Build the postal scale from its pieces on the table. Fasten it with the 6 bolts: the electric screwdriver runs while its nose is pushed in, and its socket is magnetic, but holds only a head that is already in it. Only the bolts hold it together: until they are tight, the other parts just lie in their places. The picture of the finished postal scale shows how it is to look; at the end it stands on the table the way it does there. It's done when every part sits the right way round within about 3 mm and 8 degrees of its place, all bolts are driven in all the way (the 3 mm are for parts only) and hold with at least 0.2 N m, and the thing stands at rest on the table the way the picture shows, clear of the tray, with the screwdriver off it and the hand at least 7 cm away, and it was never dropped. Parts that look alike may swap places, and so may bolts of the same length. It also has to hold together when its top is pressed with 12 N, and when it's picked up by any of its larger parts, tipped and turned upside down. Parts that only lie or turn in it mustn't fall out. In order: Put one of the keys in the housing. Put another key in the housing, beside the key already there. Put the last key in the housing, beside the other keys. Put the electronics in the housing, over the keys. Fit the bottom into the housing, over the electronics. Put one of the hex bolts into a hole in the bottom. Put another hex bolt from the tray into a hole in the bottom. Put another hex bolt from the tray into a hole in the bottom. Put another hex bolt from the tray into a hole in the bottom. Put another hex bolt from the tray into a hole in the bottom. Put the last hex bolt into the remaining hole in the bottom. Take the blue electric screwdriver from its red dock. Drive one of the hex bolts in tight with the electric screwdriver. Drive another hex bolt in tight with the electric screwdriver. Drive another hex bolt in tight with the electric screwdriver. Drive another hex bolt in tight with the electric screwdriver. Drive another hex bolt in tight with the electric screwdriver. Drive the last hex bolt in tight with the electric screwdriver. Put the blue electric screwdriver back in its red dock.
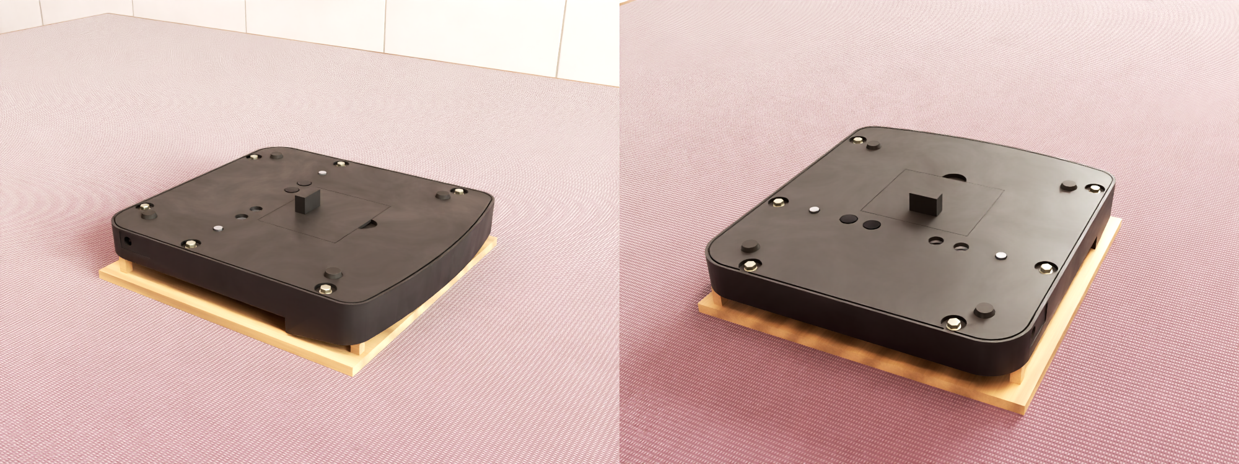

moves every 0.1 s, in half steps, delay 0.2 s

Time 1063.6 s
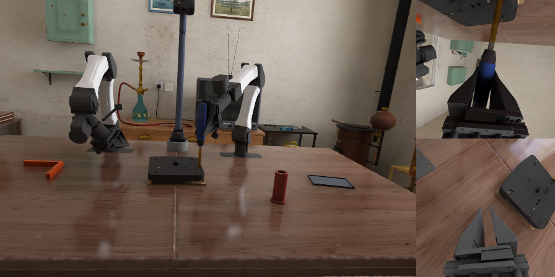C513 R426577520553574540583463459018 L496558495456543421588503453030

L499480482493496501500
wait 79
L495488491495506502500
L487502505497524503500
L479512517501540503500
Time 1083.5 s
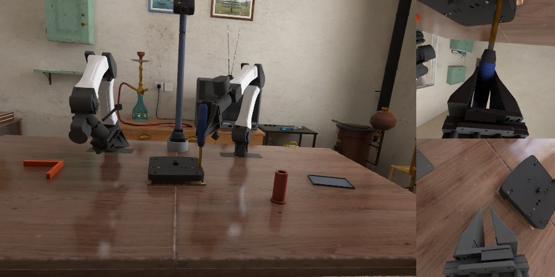C513 R426576520553574540583463459018 L496560495456543421588503453030

L537650573
L537648573553500473500
hold
hold
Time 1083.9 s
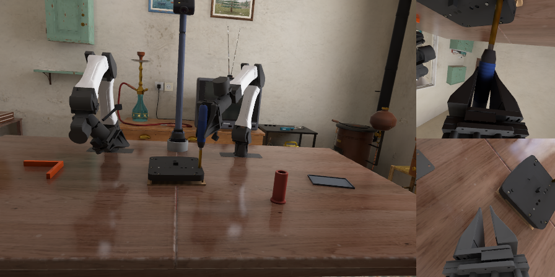C513 R426576520553574540583463459018 L496561495456543421588503453030

hold
hold
hold
hold
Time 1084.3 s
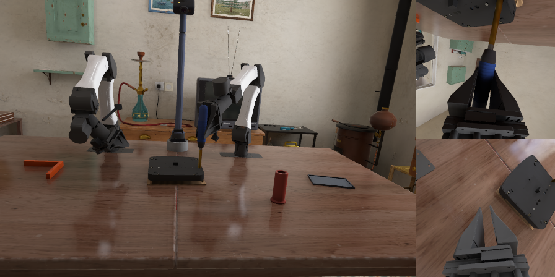C513 R426576520553574540583463459018 L496561495456543421588503453030

hold
hold
hold
hold
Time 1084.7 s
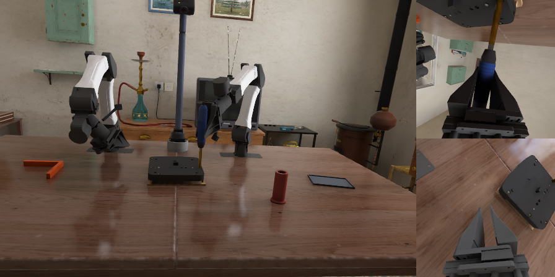C513 R426576520553574540583463459018 L496561495456543421588503453030

hold
hold
hold
hold
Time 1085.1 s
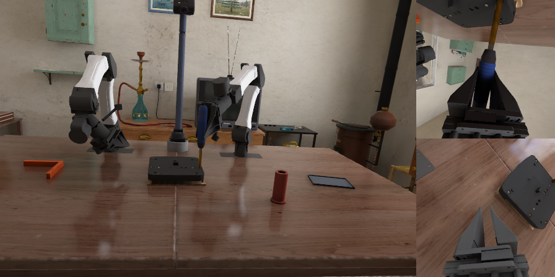C513 R426576520553574540583463459018 L496561495456543421588503453030

hold
hold
hold
hold
